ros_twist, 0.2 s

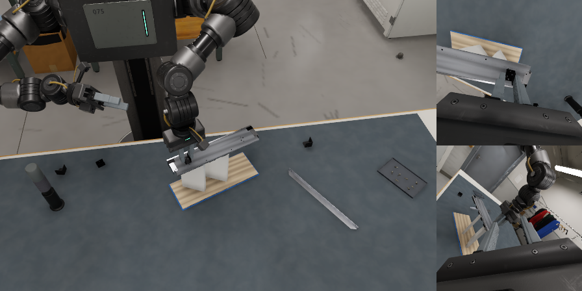R 455 -11 345, 42 91 0, 45 -21 87, 48. L 577 163 221, 0 0 -100, 34 -94 0, 18. Base. Camera 1236 157 1099, -61 10 -78, 15 99 1

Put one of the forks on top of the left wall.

right_twist: {linear: {x: 0.000, y: 0.000, z: 0.000}, angular: {x: 0.00, y: 0.00, z: 0.00}}
right_gripper: {position: 0.048}
left_twist: {linear: {x: -0.008, y: 0.013, z: -0.025}, angular: {x: 0.00, y: 0.00, z: 0.00}}
left_gripper: {position: 0.013}
cmd_vel: {linear: {x: 0.000, y: 0.000}, angular: {z: 0.00}}
